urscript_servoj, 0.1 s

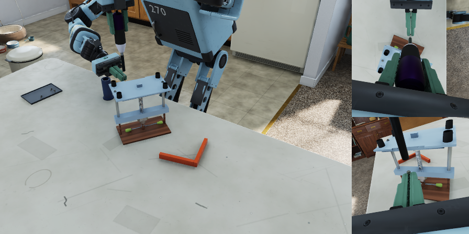R joints 80 26 -79 96 -62 19 -61, 475 106 164, 9 98 -20, 100 -9 0, 2. L joints 134 30 -88 97 108 -99 -38, 477 121 356, 0 0 -100, -96 29 0, 37. Torso joints 429. Base. Camera 1160 980 762, -61 -54 -58, -66 75 -1
servoj([1.3937, 0.4529, -1.3834, 1.6838, -1.0898, 0.3401, -1.0593]) # right
rq_move(251) # right
servoj([2.3351, 0.5261, -1.5404, 1.7016, 1.8928, -1.7273, -0.6633]) # left
rq_move(169) # left
set_torso([0.429])
set_base([0.000, 0.000, 0.0000])

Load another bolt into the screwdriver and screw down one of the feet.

servoj([1.3345, 0.4326, -1.3176, 1.6665, -1.0553, 0.3709, -1.1347]) # right
rq_move(255) # right
servoj([2.3362, 0.5255, -1.5397, 1.7006, 1.8941, -1.7288, -0.6632]) # left
rq_move(253) # left
set_base([0.000, 0.000, 0.0001])
